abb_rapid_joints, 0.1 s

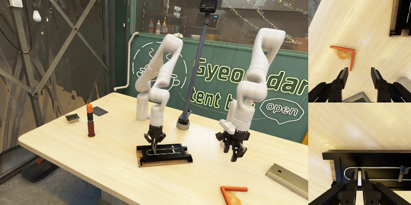R joints 62 38 36 108 -31 44 -152, 400 -61 836, 0 0 -100, -60 80 0, 7. L joints -13 15 -15 111 5 54 49, 420 330 960, 0 0 -100, -81 -59 0, 54. Camera 1173 251 1484, -83 -36 -42, -43 90 8
T_ROB_R: MoveAbsJ [62.3,38.2,35.7,108.1,-31.4,43.7,-152.2], vmax, fine, tool0;
T_ROB_R: g_MoveTo 6.6;
T_ROB_L: MoveAbsJ [-12.6,15.3,-15.2,111.2,4.7,54.0,48.8], vmax, fine, tool0;
T_ROB_L: g_MoveTo 54.1;

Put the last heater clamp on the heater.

T_ROB_R: MoveAbsJ [62.1,38.3,35.5,108.3,-31.6,43.4,-151.9], vmax, fine, tool0;
T_ROB_R: g_MoveTo 0.0;
T_ROB_L: MoveAbsJ [-12.6,15.3,-15.2,111.1,4.7,54.0,48.7], vmax, fine, tool0;
